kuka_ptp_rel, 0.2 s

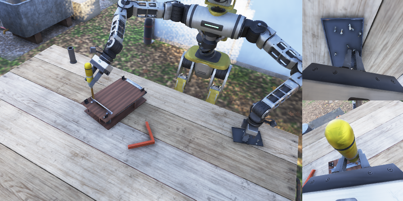R joints 99 60 -113 87 46 -45 71, 625 -428 207, 73 -26 -63, -34 -94 0, 33. L joints 64 63 -88 92 -103 70 125, 427 358 15, 0 1 -100, 100 6 0, 9. Torso joints 402. Base. Camera 1273 182 921, -66 -28 -70, -44 90 6

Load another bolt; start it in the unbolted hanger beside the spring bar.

R: PTP_REL {A1 -0.01, A2 -0.07, A3 0.00, A4 -0.06, A5 0.03, A6 -0.02, A7 -0.01}
R: GRIP(23.7)
L: PTP_REL {A1 -0.19, A2 -0.02, A3 -0.04, A4 -0.22, A5 -0.01, A6 -0.24, A7 -0.17}
L: GRIP(9.4)
